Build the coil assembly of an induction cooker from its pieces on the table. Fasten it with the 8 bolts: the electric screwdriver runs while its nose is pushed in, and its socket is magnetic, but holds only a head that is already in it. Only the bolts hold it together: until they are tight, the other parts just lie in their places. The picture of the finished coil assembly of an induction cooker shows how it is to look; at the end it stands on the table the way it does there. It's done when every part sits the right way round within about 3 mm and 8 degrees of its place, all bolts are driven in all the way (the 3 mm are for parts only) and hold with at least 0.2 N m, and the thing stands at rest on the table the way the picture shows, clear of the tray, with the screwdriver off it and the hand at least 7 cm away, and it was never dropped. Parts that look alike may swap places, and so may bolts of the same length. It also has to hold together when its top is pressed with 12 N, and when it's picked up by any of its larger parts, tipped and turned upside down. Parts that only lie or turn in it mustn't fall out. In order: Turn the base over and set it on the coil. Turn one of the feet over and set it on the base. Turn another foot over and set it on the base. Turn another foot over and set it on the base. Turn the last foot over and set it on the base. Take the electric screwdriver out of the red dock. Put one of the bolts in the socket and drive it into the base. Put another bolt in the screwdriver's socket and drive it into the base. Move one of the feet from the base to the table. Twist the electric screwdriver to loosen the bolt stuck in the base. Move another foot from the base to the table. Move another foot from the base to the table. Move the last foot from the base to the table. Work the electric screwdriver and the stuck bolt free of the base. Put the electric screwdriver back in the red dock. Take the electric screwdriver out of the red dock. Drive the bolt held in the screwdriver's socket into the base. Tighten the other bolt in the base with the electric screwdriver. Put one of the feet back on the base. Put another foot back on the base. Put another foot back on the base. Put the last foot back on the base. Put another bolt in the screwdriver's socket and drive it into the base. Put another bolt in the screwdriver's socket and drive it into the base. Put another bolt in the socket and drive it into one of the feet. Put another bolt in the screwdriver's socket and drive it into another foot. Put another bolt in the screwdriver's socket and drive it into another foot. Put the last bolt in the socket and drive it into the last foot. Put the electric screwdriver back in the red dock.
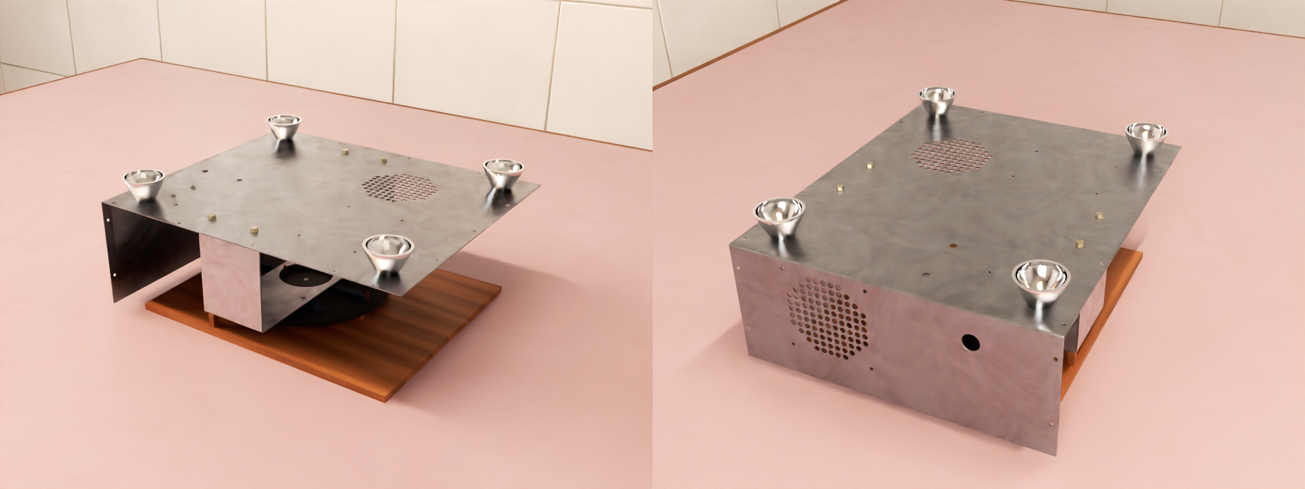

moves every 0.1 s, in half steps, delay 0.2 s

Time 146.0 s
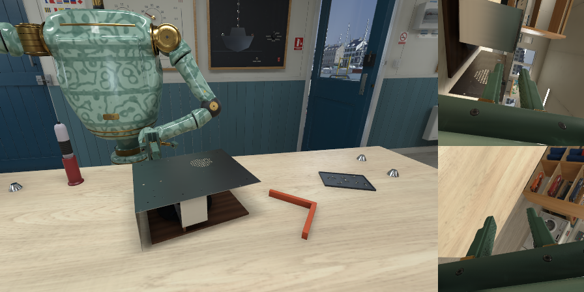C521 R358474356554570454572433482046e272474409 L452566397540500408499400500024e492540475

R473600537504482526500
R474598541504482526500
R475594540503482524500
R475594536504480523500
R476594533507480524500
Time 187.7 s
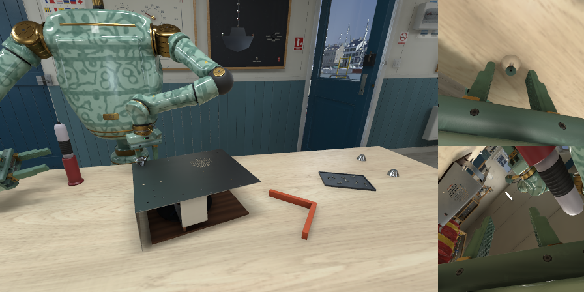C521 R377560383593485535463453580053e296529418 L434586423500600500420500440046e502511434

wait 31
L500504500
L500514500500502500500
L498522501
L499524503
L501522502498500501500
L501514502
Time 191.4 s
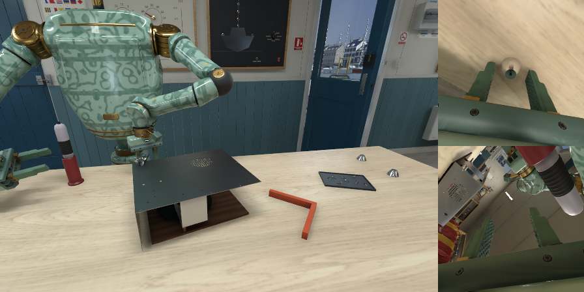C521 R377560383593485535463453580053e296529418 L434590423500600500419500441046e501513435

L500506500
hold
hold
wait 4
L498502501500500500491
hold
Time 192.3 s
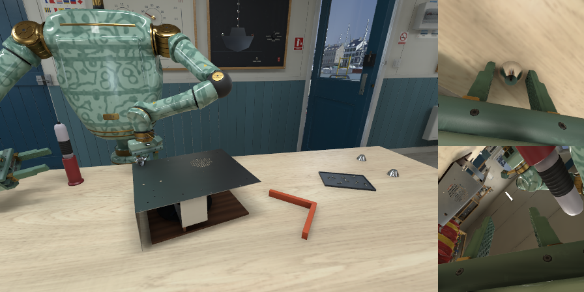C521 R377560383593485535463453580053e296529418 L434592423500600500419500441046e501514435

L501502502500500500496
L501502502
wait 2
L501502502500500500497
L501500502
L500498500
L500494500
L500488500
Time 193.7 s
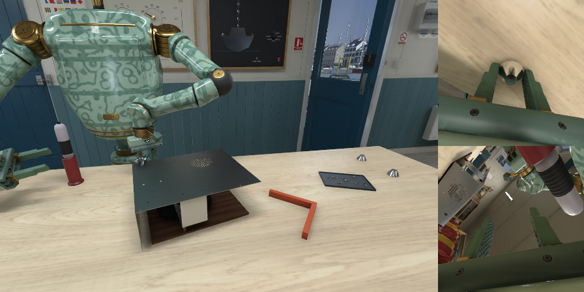C521 R377560383593485535462453580053e296529418 L434587423500600500419500441035e502512435

L498496501
hold
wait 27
R500496500 L499500498498500501500
R499490494 L494498494498500504500
R500478484500502500500 L489496486498498508500
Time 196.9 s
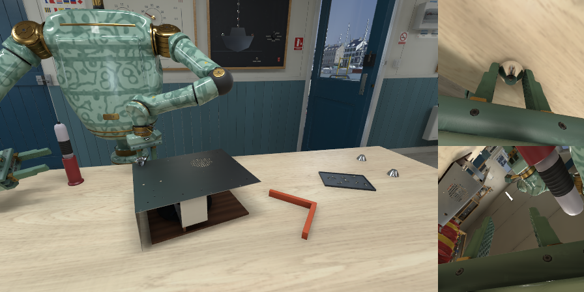C521 R377560383593485535462453580053e296529418 L434587423500600500419500441035e502511434

R503462470 L479494473496498516500
R503446459501502502500 L469490460494496522500
R500436446504504502500 L463480450491496528500
R499432440503504501500 L458472446491496531500
R500430442503504501500 L455462445490494534500
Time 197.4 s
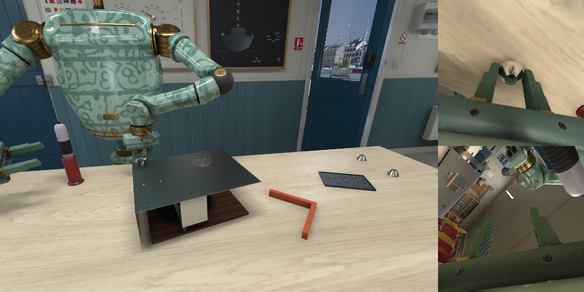C521 R377549374593486533465451580053e295525414 L427584414483598495422483439035e503511435

R502434445501504502500 L454454446490494534500
R503438451501504502500 L454448446490496534500
R504448460 L455446448491496536500
R503462470 L456444450493496535500
R502478480500502500500 L456444450493496535500
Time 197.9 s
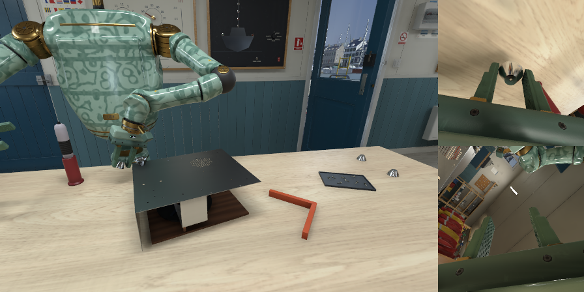C521 R378533361594486530467450580053e296519406 L416573400457589486433458439035e505509436

R499490491 L459444447491496536500
L459442447491496536500
R501498502 L459444447493496535500
L458446448493496535500
L457444451493496535500
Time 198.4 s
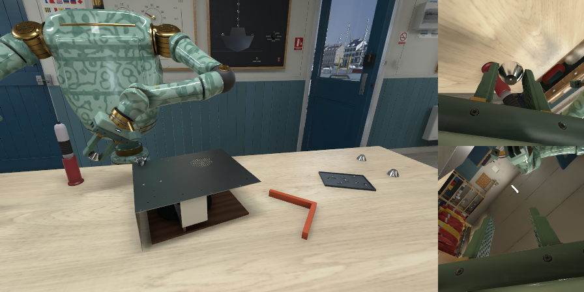C521 R378528357595486529468450580053e297517405 L404558385431569478453435440035e503510434

L457442451494496536500
L462440448495498535500
L465440446494498534500
L464438447493498535500
L467440452494498534500
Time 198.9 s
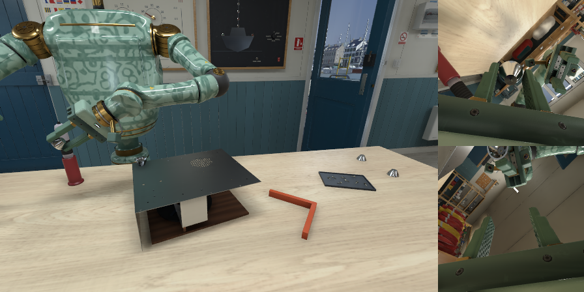C521 R378528357595486529468450580053e297517405 L392541369412539473481419444035e496514430

L472450461496498528500
L476460472496498524500
L484472481496498516500
L492482491498498508500
L496492498
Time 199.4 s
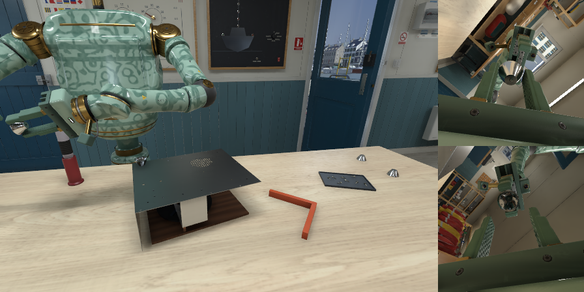C521 R378528357595486529468450580053e297517405 L385528359406516471502415447035e485522429

hold
hold
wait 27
R504498502
R512496504
R521494508502500499500
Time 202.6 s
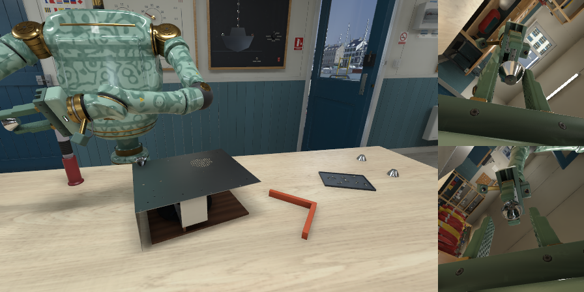C521 R379528357595486529468450580053e297517405 L384528359406515470503415448035e485523429

R528494511
R529496510
R524496509
R515498505
R505498501500502500478
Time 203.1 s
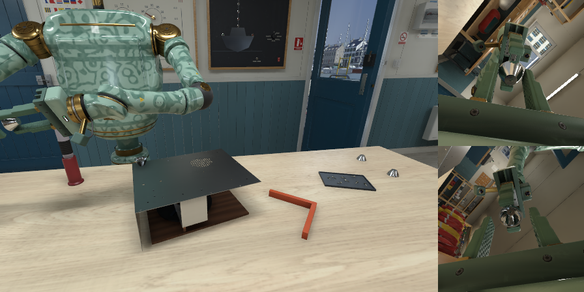C521 R385527359595486529468449580053e299519405 L384528359406515470503415448035e485523429

hold
R498500501
hold
hold
R499500503500500500494
hold
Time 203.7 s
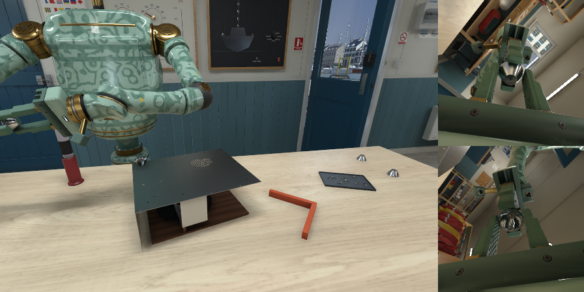C521 R386527359595486528468449580035e299519405 L384528359406515470503415448035e485523429

hold
R500498500
Re508510505
hold
hold
hold
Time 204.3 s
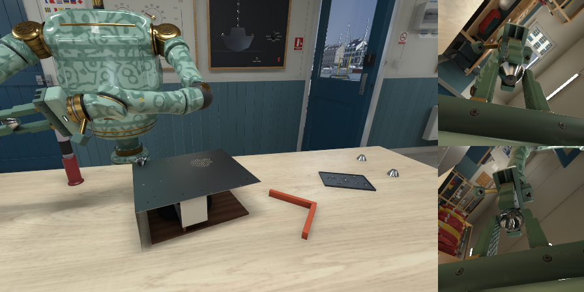C521 R386527359595486528469449580035e299521406 L384528359406515470503415448035e485522429

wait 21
L501498502501500502517
hold
hold
hold
hold
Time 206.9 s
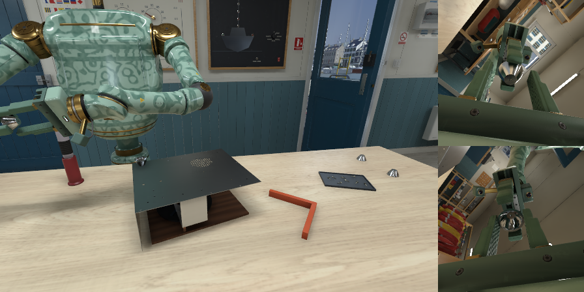C521 R386527359595486528469449580035e299521406 L384527359406514470504415447052e485523429

R493496500 L505498501
R485492498 L514498503
R486470497 L524496509
R495450499 L533494513
R499450503 L532494511
R500464504 L523494507
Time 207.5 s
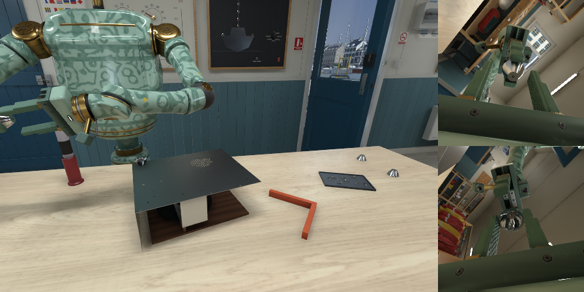C521 R384523358595486528469449580035e297518406 L388527360406514470504415447052e488523432

R499480503 L511496503
hold
hold
hold
hold
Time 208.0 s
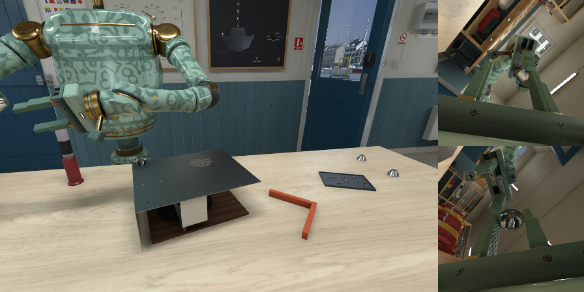C521 R384516359595486528468449580035e295517406 L393526361406514470504415447052e490522433

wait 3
B500503500
B501510500
B501518501
B502526502
B502533502
B503540501
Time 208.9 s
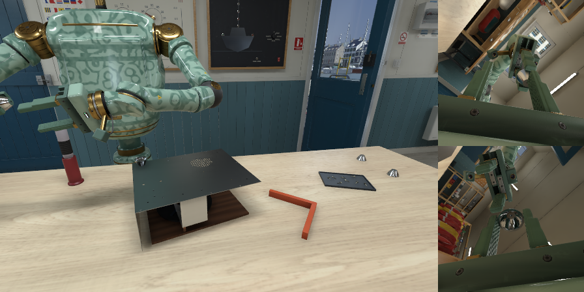C521 R389516359595486528468449580035e303517406 L398526361406514470504415447052e498522434

B503546502
B503552502
B504557502
B504559503
B504562503
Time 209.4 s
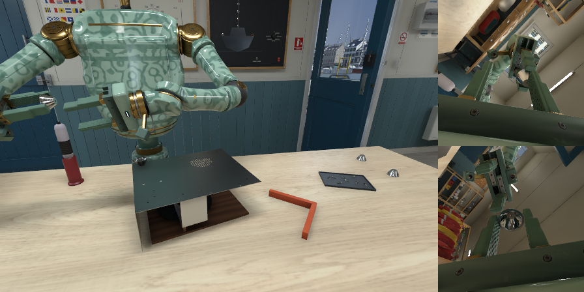C521 R416516362595486529468449580035e330517408 L425526364406514470504415447052e525522437

B504564503
B504564503
B505564503
B505562503
R498500501 B504559503
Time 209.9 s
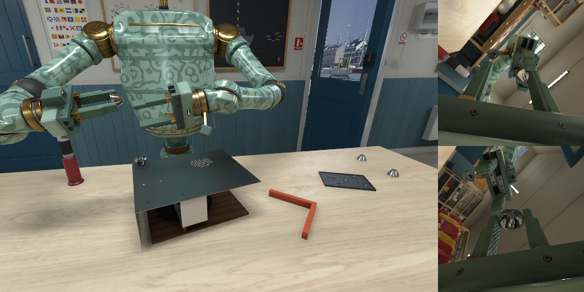C521 R456516366594486530467449579035e366517411 L465526368406514468505415447052e561522442

B503555502
B503550502
B503545502
B503538502
B502532502
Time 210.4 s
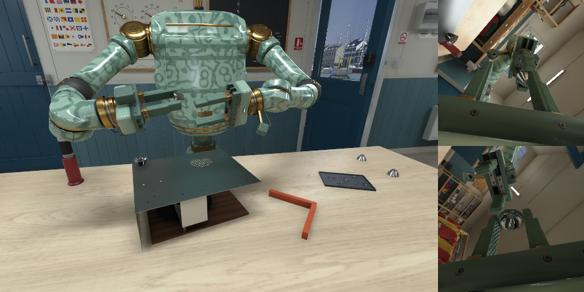C521 R486516369594486531466449579035e396517413 L495526371406514467506415447052e590522447

B502524501
B501516501
B500507500
L496500500499500498500
hold
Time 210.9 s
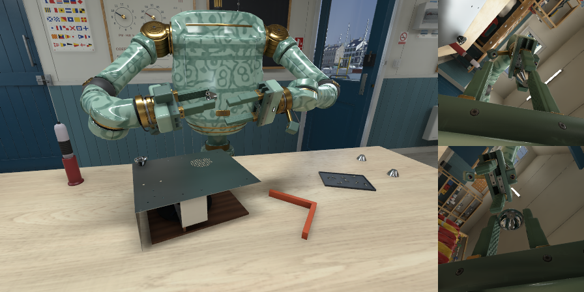C521 R498516371594486532466449579035e407517414 L507526373407514467506415447052e602522448

hold
hold
L501498502
hold
hold
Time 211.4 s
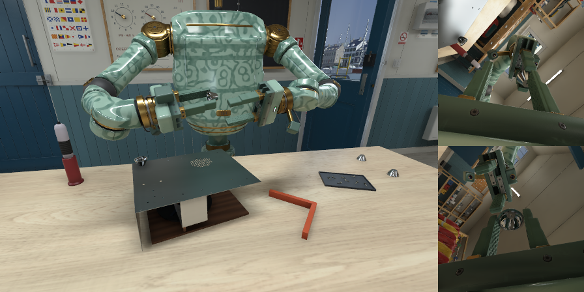C521 R498516371594486531466449579035e407517415 L507526373407514467505415448052e602522448

hold
hold
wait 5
R500502504497500502500 L509502504501500497500
R502506508492500507500 L520508507501500495500
R504514514487502513500 L540516513503500489500
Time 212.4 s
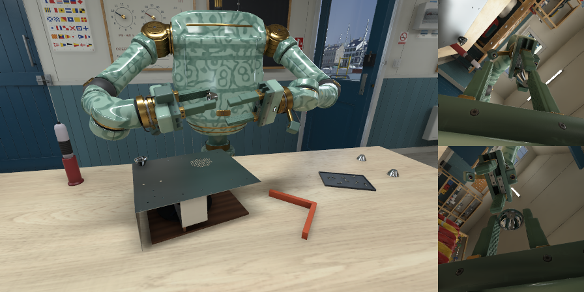C521 R498517371594486532466450579035e407517415 L507526373407515467505415447052e603522449

R504520519481502518500 L560524518504500484500
R504524523477500523500 L577530524506502478500
R504526526473498525500 L589534528506502475500
R502530527473498525500 L596536529506502475500e557460536
R502530527473498525500 L599538525508502474500
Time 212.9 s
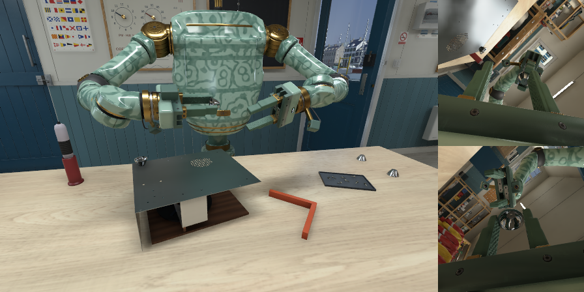C521 R499523377594513531475462589035e402514415 L528534379412534469488418443052e615516456

R503530524473496525500 L599538525507502473500
R503530524473494525500 L600538527507502473500
R503528524473494525500 L598536528507502473500
R503526524474494527500 L596534529507502473500
R500526523476492526500 L596536529508502474500e525464530
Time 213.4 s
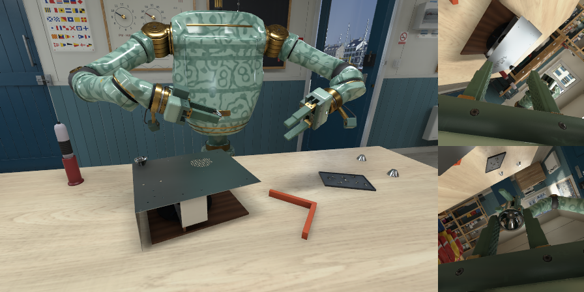C521 R500531383587539528478479595035e397508415 L553544386421555472470427439052e626506466

R501528525476490526500 L596540529508502474500
R502530527477490528500 L600540527507502473500
R500528528477490528500 L600540527509502472500
R499526526477488528500 L601536526507502473500
R498526524479486527500 L600534527508502474500
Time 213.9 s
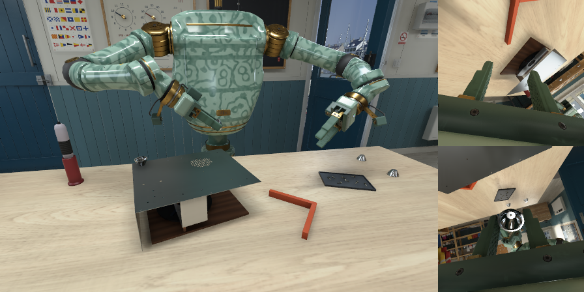C521 R500540391570568522472497596035e397502412 L583555394439577479451443434052e632498474

R498524524479486527500 L598532532508502474500
R498524524480486528500 L599530534509502472500
R498524524480486528500 L600532531509502472500
R497526523481484527500 L600532524508502474500
R496524521482484529500 L600532524508502474500
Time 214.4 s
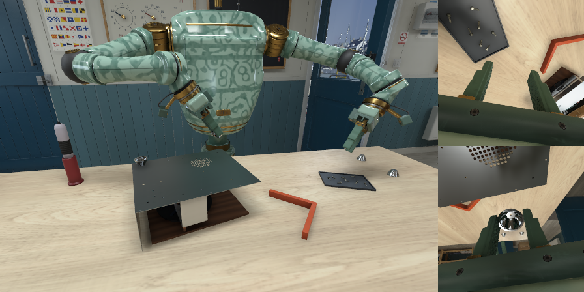C521 R500547397549586515460507592035e403497406 L608564402458590485439460432052e634494480

R496522521483484531500 L604532526509502472500e503492501
R497518523485484530500 L604528529509502472500
R498514524485484530500 L601522528507502473500
R498514524485482530500 L601514526509502472500
R498516524488482531500 L599508522510502473500
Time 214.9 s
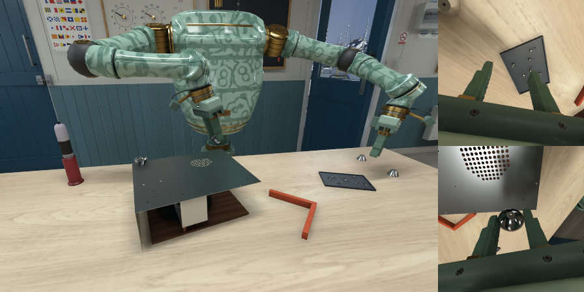C521 R499553403519598505443507582035e415492399 L639572410484599495429485431052e635493480

R500522519491486524500 L583510518507502477500
R498526513492490519500 L565516515505502481500
R497528511497494511500 L538520510503502489500
R500526507 L514524503
R499516503500500500500 L503516501
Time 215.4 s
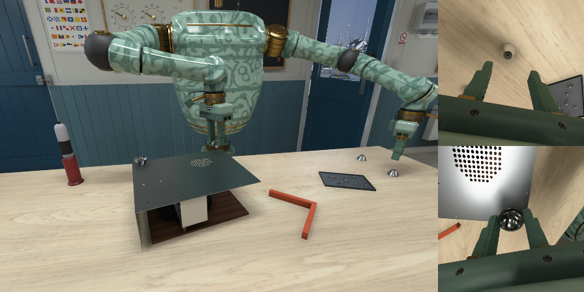C521 R499560407501600499434501575035e429490395 L657576415499600500427500432052e634495478

L500506500
hold
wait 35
R500500500
R503502501
R504502500
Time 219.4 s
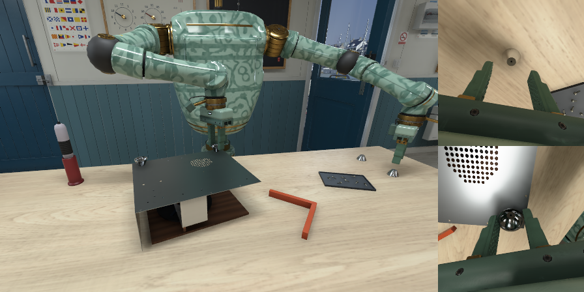C521 R499562407501600499434501575035e429491395 L657578415500600500427500432052e633496477

R502502499
R500502500
R498502501
hold
R500500500
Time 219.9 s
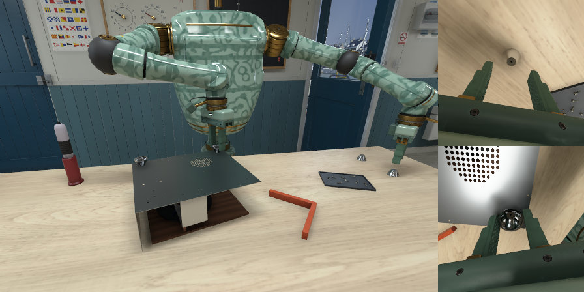C521 R499563407501600499434501575035e430491395 L657578415500600500427500432052e633496477

R500500500
hold
hold
Re504486495
hold
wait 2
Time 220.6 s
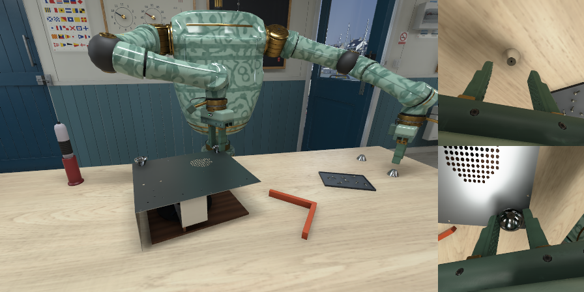C521 R499563407501600499434501575035e430490394 L657578415500600500427500432052e633496477

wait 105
R500500500500500500517
hold
hold
hold
R499492503 L500500500501498497494
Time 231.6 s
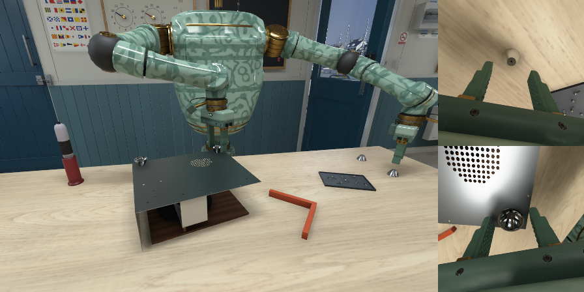C521 R499563407501600499434501575052e430490394 L657578415500600500427500432052e633496477

R498480501
R500472500 L497508499500498500500
R500470500 L499524503
R500476500 L500532504
L501526502
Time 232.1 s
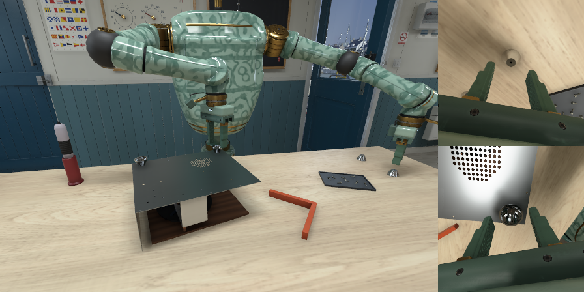C521 R499558407501600499434501575052e430487394 L657581415500600501428500431046e633498477

L500516500
hold
hold
hold
hold
hold
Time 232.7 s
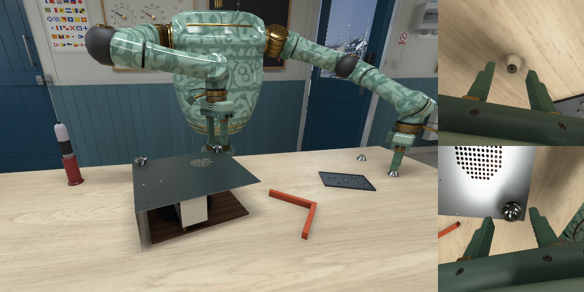C521 R499556407501600499434501575052e430486394 L657585415500600501428501431046e632500475

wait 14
L499504498
L499516498
L499526498
L499530498
L500524500
L498516501
L499508503
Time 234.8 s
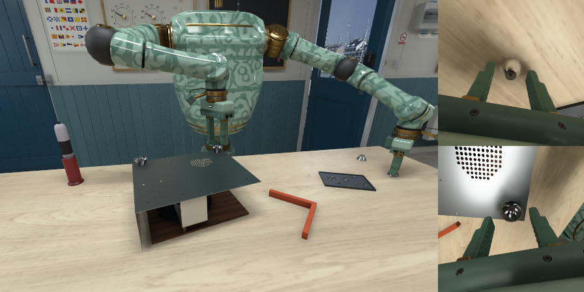C521 R499556407501600499434501575052e430486394 L657591414500600501428500431046e629503473

hold
hold
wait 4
L500502500500500500491
hold
L498502501500500500491
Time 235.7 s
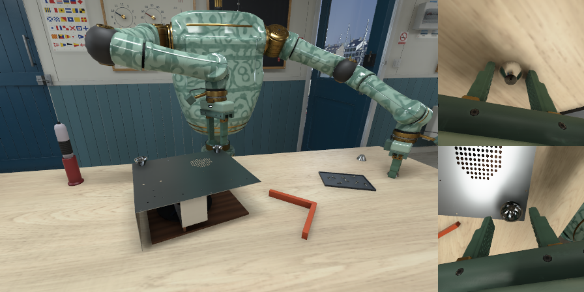C521 R499556407501600499434501575052e430486394 L657592414500600500428500431046e629504472

hold
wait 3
L498500501
L498498501
L498492501
L500488500
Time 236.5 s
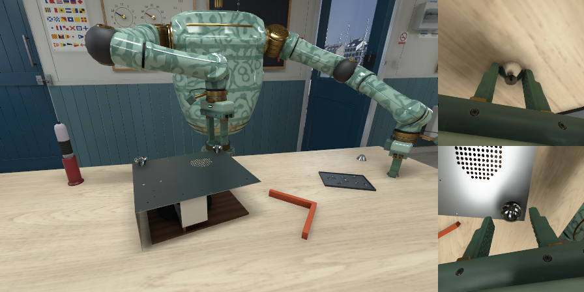C521 R499556407501600499434501575052e430486394 L657592414500600500428500431035e629504473

L500486500
L500484500
L500484500
L498486501
L498490501
